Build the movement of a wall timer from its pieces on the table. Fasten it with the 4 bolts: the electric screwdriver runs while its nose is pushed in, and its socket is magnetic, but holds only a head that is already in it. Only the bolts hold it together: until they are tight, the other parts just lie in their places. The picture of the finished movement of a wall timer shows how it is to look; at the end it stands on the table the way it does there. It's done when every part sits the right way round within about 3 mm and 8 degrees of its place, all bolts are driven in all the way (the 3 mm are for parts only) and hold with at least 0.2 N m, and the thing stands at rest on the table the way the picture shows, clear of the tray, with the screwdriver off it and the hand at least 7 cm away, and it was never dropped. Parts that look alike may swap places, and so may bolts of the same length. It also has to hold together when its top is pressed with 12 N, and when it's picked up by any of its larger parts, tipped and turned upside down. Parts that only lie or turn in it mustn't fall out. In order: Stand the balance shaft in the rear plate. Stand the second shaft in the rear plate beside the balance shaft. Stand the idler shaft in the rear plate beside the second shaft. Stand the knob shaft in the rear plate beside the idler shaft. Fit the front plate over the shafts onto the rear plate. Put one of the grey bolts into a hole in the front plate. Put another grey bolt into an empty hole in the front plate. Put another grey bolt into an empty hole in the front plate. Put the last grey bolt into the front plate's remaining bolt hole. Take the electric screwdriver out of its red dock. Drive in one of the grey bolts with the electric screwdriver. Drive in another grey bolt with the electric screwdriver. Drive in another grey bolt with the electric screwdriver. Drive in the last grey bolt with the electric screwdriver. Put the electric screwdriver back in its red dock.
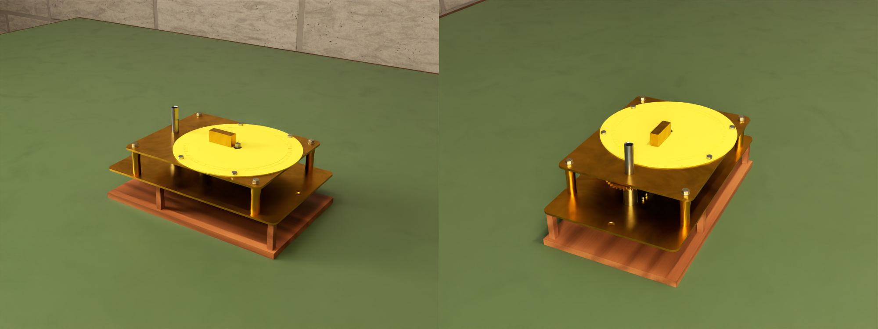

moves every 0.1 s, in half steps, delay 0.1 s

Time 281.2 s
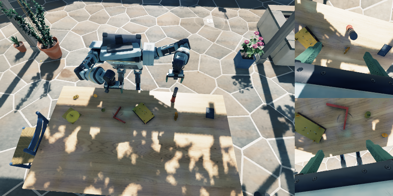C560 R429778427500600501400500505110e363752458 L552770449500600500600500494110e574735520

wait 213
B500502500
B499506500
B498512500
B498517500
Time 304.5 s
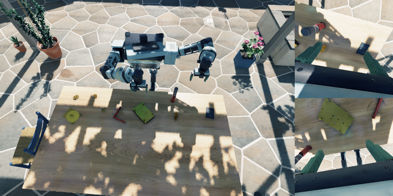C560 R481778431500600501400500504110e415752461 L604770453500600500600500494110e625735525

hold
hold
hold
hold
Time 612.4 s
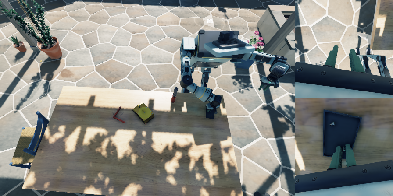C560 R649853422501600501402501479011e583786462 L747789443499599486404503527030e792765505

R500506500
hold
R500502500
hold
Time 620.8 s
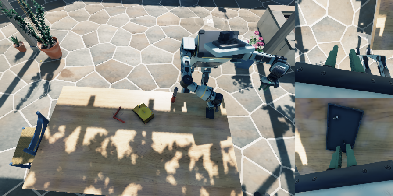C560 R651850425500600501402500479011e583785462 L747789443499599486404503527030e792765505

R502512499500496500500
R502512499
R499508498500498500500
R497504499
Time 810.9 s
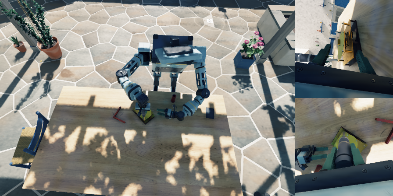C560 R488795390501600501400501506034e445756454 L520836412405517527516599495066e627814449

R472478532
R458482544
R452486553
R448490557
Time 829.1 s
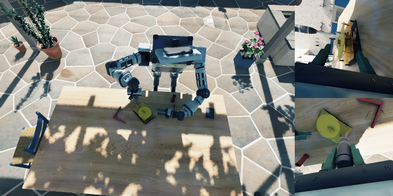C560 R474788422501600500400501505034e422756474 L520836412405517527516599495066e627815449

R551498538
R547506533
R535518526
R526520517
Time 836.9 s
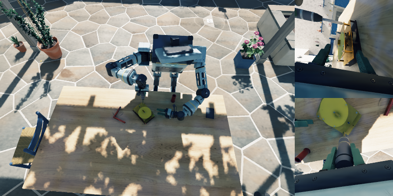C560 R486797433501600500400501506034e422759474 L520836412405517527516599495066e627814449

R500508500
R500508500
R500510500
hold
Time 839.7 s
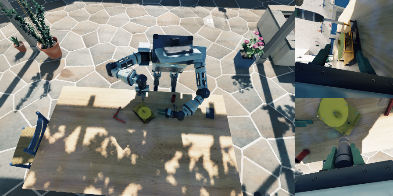C560 R486798433501600500400501506034e422759474 L520836412405517527516599495066e627814449

hold
hold
hold
hold
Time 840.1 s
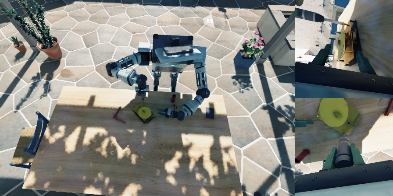C560 R486799433501600500400501506034e421760474 L520836412405517527516599495066e627814449

R497508499
hold
hold
hold
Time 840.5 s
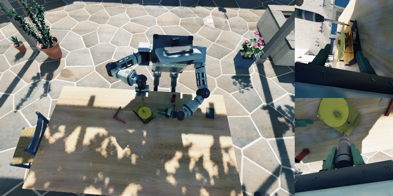C560 R486799433501600500400501505034e421760474 L520836412405517527516599495066e627814449

R500510500
hold
hold
R498510501
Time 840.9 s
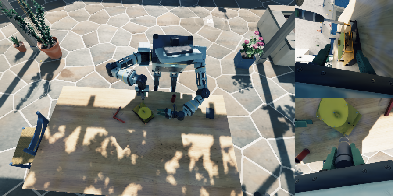C560 R486799433501600500400501506034e421760474 L520836412405517527516599495066e627814449

hold
hold
hold
hold
hold
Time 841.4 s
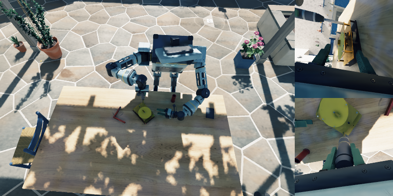C560 R486799433501600500400501506034e421760474 L520836412405517527516599495066e627814449

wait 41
R500508500
R500506500
R500502500
R499498498
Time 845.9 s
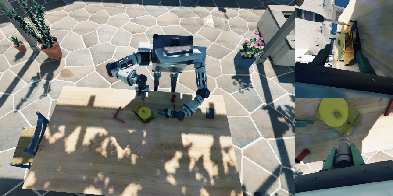C560 R486798433501600500400501506034e422759473 L520836412405517527516599495066e627814449

R499496498
R499492498e502488499
R501484497 Le501504497
R505476493
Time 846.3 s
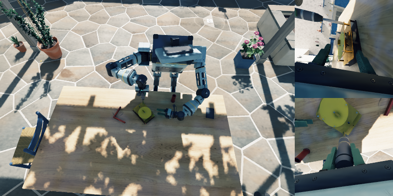C560 R486797433501600501400501506034e422758473 L520836412405517527516599495066e627814449

R516474479
R528476464
R539486450e543482457
R546492439
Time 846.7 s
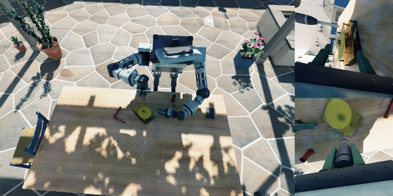C560 R492793426501600501400501505034e428756467 L520836412405517527516599495066e627814449

R554492433
R555492432
R551494436
R543498446
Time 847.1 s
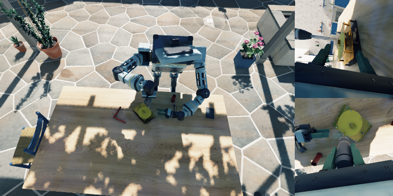C560 R503791412501600501400501505034e442754456 L520836412405517527516599495066e627814449

R534504458
R523508471
R510510485
R502508495
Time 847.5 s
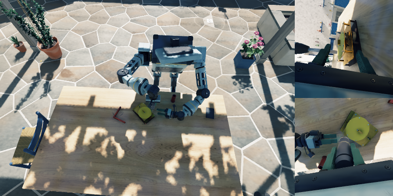C560 R508793405501600501400501505034e449754452 L520836412405517527516599495066e627814449

hold
hold
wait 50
R502496503
R501496506
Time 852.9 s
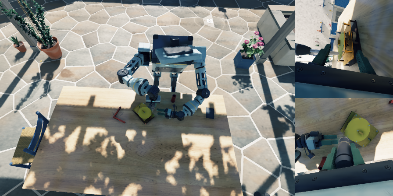C560 R508794405501600500400501506034e448755452 L520836412405517527516599495066e627814449

R502498508
R501502511
R500504509
R500506504
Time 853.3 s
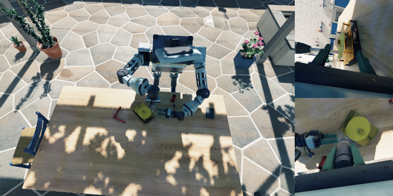C560 R509794407501600500400501505034e447755452 L520836412405517527516599495066e627814449

R501506502
R501504502
R501502502
R501502502
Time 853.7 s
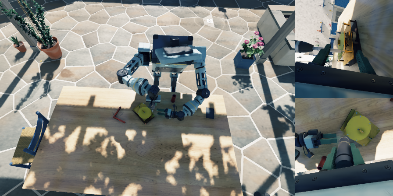C560 R509796407501600500400501506034e447756452 L520836412405517527516599495066e627814449

R500502500
hold
R500500500
R501502502
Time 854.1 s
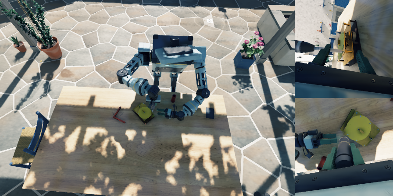C560 R509796407501600500400501506034e447756452 L520836412405517527516599495066e627814449

R501504502
R500506500
R500508500
R502510499
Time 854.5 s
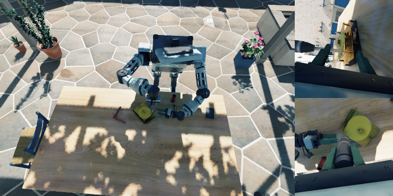C560 R509796407501600500400501506034e447756452 L520836412405517527516599495066e627814449

R500510500
R500510500
R500512500
hold
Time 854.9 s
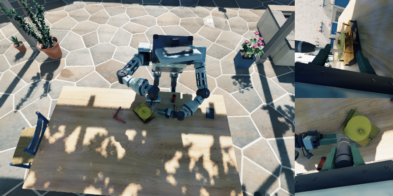C560 R509797407500600500400500506034e447757452 L520836412405517527516599495066e627814449

hold
R499510498
R498510501
hold
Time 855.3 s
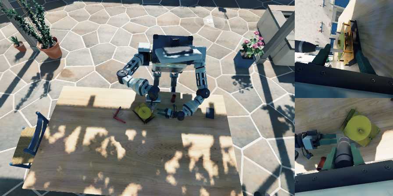C560 R509797407501600501400501506034e447757452 L520836412405517527516599495066e627814449

hold
R500510500
hold
R501508502
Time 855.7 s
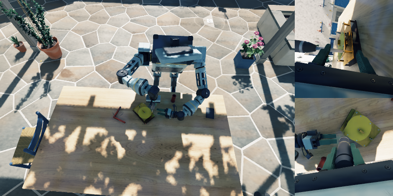C560 R509798407501600500400501506034e447757452 L520836412405517527516599495066e627814449

hold
R502508499
Re502496499
hold
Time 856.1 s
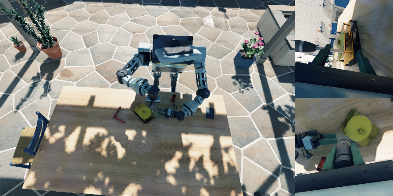C560 R509798407500600500400500506034e447756452 L520836412405517527516599495066e627815449

hold
R500508500
R499508498
hold
